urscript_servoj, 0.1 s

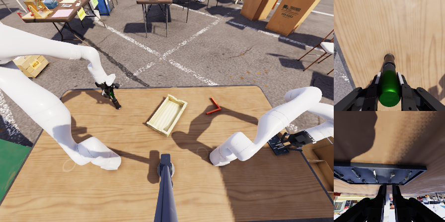R joints -59 80 62 57 -41 110 -145, 116 -759 794, -17 69 -70, -97 -24 0, 12. L joints -32 31 -37 102 22 55 86, 485 378 919, 0 0 -100, -98 18 0, 33. Camera -90 -2 1573, 54 -2 -84, -3 -100 0
servoj([-1.0274, 1.4012, 1.0782, 1.0009, -0.7084, 1.9272, -2.5389]) # right
rq_move(218) # right
servoj([-0.5523, 0.5404, -0.6395, 1.7788, 0.3847, 0.9517, 1.5013]) # left
rq_move(158) # left

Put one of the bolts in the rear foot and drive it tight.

servoj([-1.0259, 1.4070, 1.0761, 1.0015, -0.7075, 1.9188, -2.5335]) # right
rq_move(255) # left
